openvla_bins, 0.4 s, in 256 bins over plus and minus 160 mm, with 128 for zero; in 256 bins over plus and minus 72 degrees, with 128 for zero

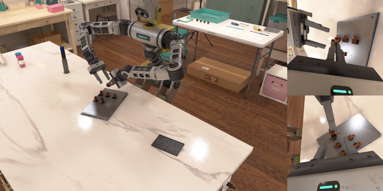R -254 -102 1607, 53 85 -2, -66 40 -63, 55. L -208 -77 1573, -56 29 78, 54 84 8, 6. Base. Camera 1683, 0 -84 -54

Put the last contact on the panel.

81 83 153 132 114 132 157 121 166 109 99 137 79 14 128 128 128
